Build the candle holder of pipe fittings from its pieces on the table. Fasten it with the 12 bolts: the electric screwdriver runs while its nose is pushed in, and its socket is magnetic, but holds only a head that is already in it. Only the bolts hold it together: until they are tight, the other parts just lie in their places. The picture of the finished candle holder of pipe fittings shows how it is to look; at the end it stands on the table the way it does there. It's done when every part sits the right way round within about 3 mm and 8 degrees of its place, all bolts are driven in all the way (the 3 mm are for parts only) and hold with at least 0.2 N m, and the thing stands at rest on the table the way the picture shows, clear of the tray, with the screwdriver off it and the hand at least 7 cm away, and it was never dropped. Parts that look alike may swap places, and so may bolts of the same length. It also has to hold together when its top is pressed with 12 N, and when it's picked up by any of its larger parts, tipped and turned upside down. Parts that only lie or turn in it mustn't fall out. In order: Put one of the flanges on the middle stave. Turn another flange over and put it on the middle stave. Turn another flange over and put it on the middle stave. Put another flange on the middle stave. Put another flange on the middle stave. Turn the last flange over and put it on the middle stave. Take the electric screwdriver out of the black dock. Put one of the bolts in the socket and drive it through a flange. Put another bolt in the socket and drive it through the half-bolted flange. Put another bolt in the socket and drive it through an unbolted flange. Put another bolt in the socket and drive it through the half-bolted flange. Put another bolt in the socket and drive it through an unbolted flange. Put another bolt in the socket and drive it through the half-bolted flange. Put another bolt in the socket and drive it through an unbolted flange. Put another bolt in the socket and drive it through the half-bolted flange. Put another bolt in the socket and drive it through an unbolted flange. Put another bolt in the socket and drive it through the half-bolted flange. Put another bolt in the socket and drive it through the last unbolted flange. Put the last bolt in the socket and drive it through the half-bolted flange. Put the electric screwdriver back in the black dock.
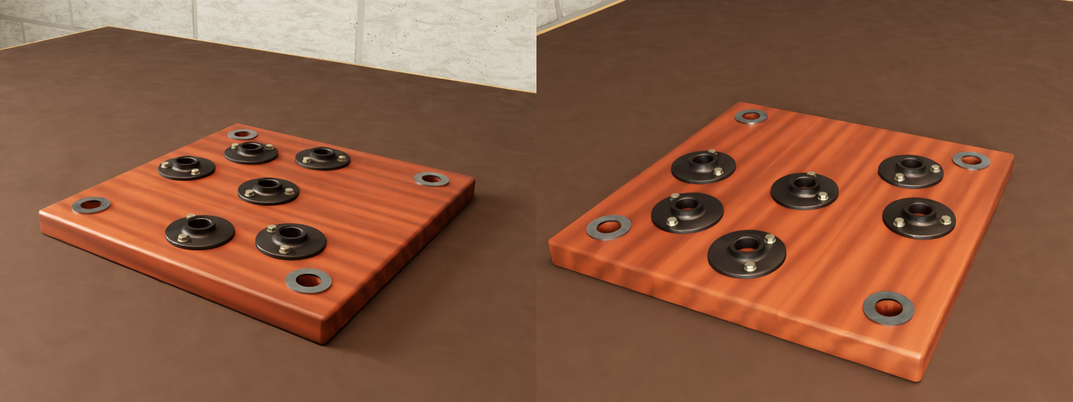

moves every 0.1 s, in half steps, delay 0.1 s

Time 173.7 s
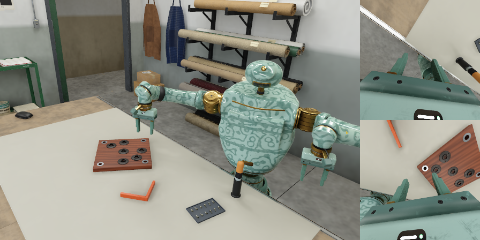C525 R465659552498600499405498530061e475629619 L634661466499600498411500545060e702623481

R598500462501504497500 Le500502500
R598500462e489510449
R597502460501502497500e489500442
R595498461499504498500e490488439
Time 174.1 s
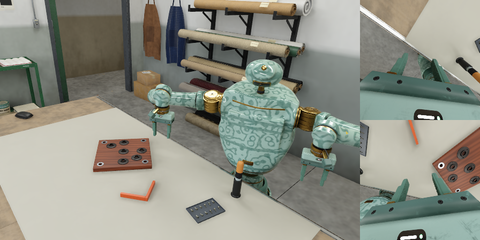C525 R486659544498600499405498532061e472631608 L634661466499600498411500545060e702623481

R594502464499504498500e493482437
R594502464
R599500463501502497500e502474420
R599500463501504497500
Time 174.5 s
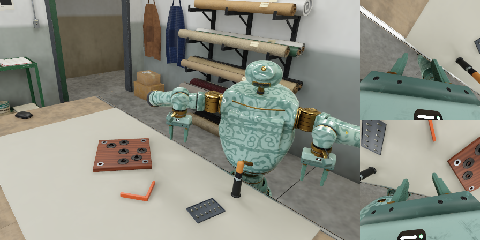C525 R507659536498600500406498535061e471626592 L634661466499600498411500545060e702623481

R596500463499504498504
R596502463
R597500464499502498497
R596498463499504498500
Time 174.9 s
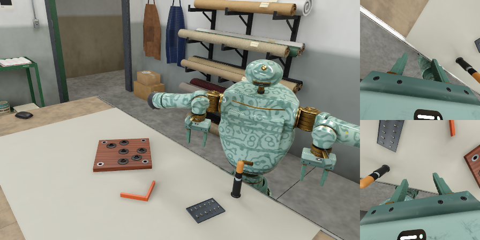C525 R528659528498600500407498537062e476622571 L634661466499600498411500545060e702623481

R598498462e546486399
R598498462499504498500
R597498464
R597498467499502498500e564488419
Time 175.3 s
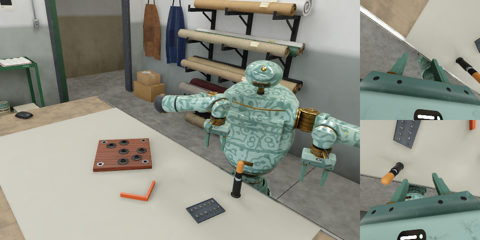C525 R549659519498600500408498539062e488617550 L634661466499600499411500545060e702624481

R598500469499504498500
R595502468
R588502468498502497500e570500441
R563510477498502497500
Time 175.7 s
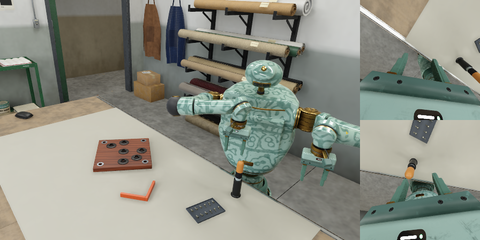C525 R567659513498600500409498541062e500614538 L634661466499600498411500545060e702624481

R533522490499502498500
R513526499
R504518502
R501510502
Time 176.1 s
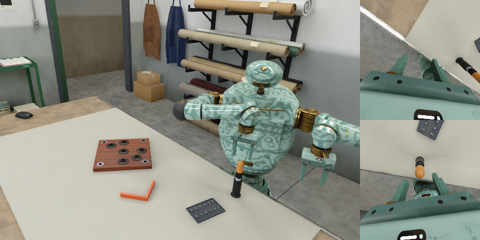C525 R573663511498600500409499542062e507617531 L634661466499600498411500545060e702624481

hold
hold
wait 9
R501500502500502500491
R500514500
